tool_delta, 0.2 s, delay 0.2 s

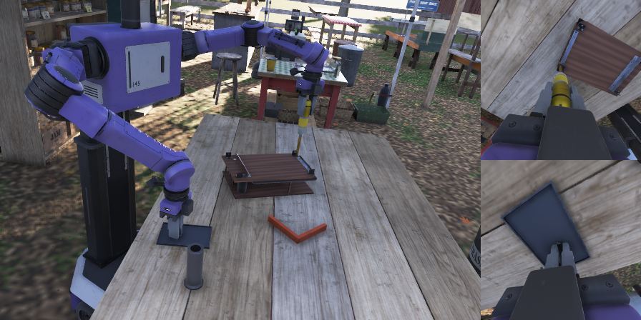R -120 670 844, 0 100 0, -34 0 -94, 9. L 288 425 1304, 0 100 -1, -88 0 -48, 34. Base. Camera 685, 4 45 89, 100 -10 0

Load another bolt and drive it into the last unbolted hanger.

R501500500500500500501 L500499505500499500467 B500500500
